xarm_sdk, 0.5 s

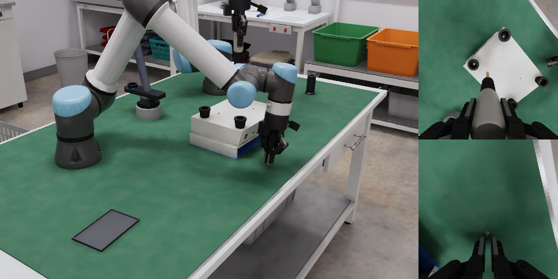R 596 -99 33, -6 -13 -99, 91 -42 0, 8. L 359 84 344, 0 0 -100, 71 -70 0, 34. Camera 1165 -1284 704, -51 75 -43, 83 56 1
right.set_servo_cartesian([596.2, -98.7, 33.1, 179.9, 7.9, 65.2])
right.set_gripper_position(80)
left.set_servo_cartesian([359.2, 84.1, 344.5, 180.0, -0.2, 45.3])
left.set_gripper_position(343)

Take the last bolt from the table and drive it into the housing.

right.set_servo_cartesian([595.2, -98.4, 24.5, 179.8, 7.8, 65.3])
right.set_gripper_position(90)
left.set_servo_cartesian([359.4, 84.0, 345.5, 180.0, -0.2, 45.3])
left.set_gripper_position(245)
